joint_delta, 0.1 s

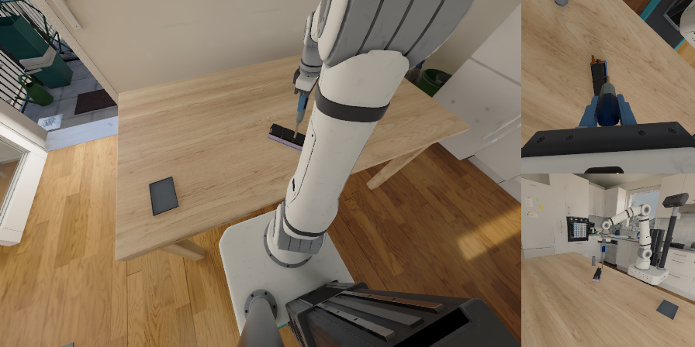R joints 28 8 112 0 60 110, 442 -204 1009, 1 -1 -100, -68 74 -1, 29. Torso joints 421. Base. Camera -13 127 1437, 48 -18 -86, -35 -94 0

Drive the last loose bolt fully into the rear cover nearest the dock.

R490513513503474520472
